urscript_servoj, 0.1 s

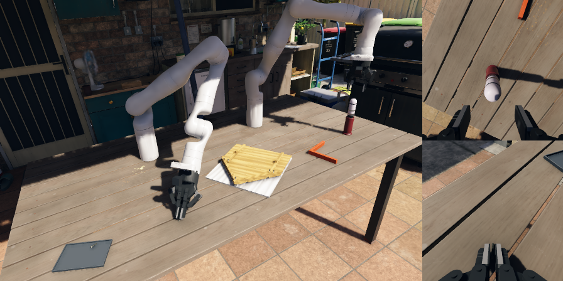R joints 54 60 48 123 -43 -3 -34, 543 -352 26, 45 -51 -73, -75 -66 0, 6. L joints -15 33 42 79 -21 77 117, 451 651 256, 0 0 -100, -87 -50 0, 56. Camera 1196 -535 641, -80 39 -46, 47 88 -7
servoj([0.9456, 1.0402, 0.8345, 2.1383, -0.7559, -0.0552, -0.5989]) # right
rq_move(236) # right
servoj([-0.2600, 0.5699, 0.7324, 1.3705, -0.3722, 1.3425, 2.0474]) # left
rq_move(87) # left

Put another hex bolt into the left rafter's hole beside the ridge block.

servoj([0.9539, 1.0317, 0.8495, 2.1401, -0.7533, -0.0430, -0.5943]) # right
rq_move(238) # right
